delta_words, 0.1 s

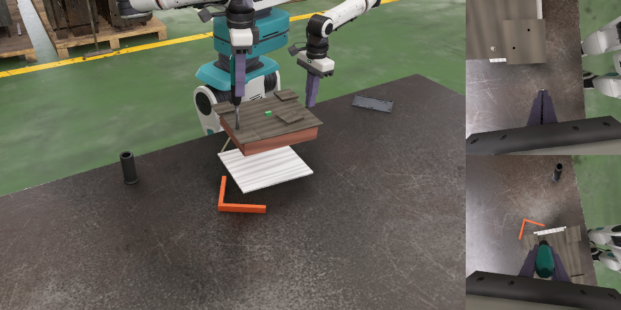R 15 491 960, 0 100 0, -7 0 100, 26. L 259 673 1214, 0 100 0, -48 0 88, 2. Base. Camera 802, 0 59 81, 100 0 0

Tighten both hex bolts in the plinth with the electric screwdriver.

R left 1 down 3 near 1 tipaway 0 close 10 L right 0 close 2 B500500500
